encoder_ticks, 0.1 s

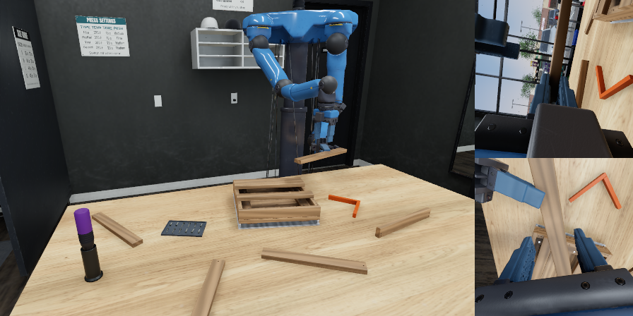R joints -36 45 57 0 -102 81, 564 140 1035, -1 0 -100, 70 71 0, 58. L joints -24 -15 85 -117 -39 33, 510 164 954, 98 18 0, 0 0 -100, 15. Torso joints 794. Base. Camera 1814 15 1317, -93 -20 -30, -20 98 -1
1637,2563,2695,2052,885,2969,58,1780,1883,3012,720,1607,2421,15,794,0,0,2048

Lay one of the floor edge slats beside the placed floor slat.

1636,2557,2632,2052,955,2969,58,1780,1883,3011,718,1606,2424,0,794,0,0,2048
